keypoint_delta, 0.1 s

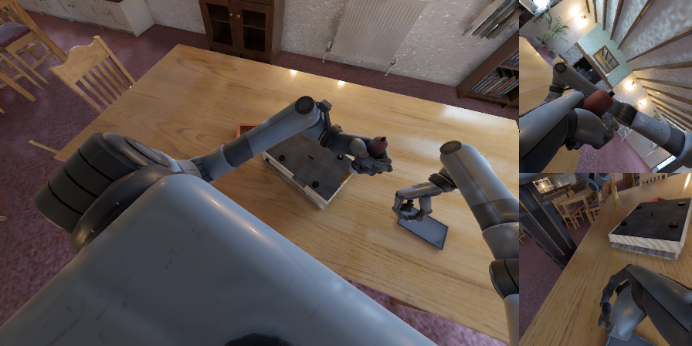R 481 586 135, -8 65 -75, -87 32 37, 0, tips 18 38 107, 24 50 109, 6 44 68, -13 42 60. L 259 342 168, 9 -2 -100, -100 1 -9, 0, tips 38 -58 105, 24 -37 71, 6 -36 70, -12 -32 64. Base. Head 35 62. Camera 651, 0 88 47, 100 0 0

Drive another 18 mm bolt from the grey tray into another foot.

R505508504450477490454478497t502503499i500496498m500500500r500500500 L500499499500501501500501501t500497499i501491485m501492488r500490490 B500500500 E500500
